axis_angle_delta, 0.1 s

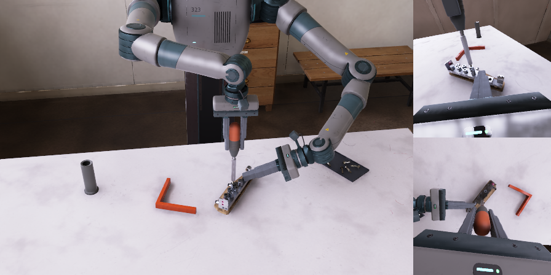R 664 61 194, 0 0 -100, 3 -100 0, 35. L 632 109 42, 2 -92 -39, -100 -2 0, 0. Base. Camera 1829 -33 1032, -82 1 -57, 1 100 -1

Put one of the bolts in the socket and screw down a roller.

right position: 0.3 0.0 -0.1; rotation: -0.83 0.55 -0.12 0.1; gripper: 2.5
left position: -0.2 0.1 -0.5; rotation: 0.95 0.31 -0.01 0.7
base: 0.0 0.0 0.0
